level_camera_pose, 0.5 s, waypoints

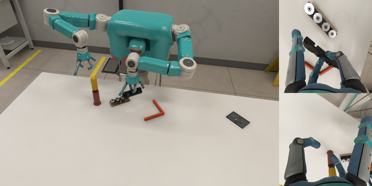R -332 719 1096, 0 100 0, 89 0 -46, 38, tips 0 -26 111, 96 0 109, 0 26 111, -96 0 108. L -28 777 948, -2 100 3, -48 -3 88, 1, tips 0 7 123, 81 0 120, 0 -7 123, -75 0 122. Base. Camera 1649, 1 64 77, 100 -2 0
R417680524500600500589500454038t500500500i500500500m500500500r500500500 L493694487498600503452497588001t500500500i500500500m500500500r500500500 B500500500

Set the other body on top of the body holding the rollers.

Ri499500500r501500501 L473700493498600502454498589000t500492495i504500498m500514492
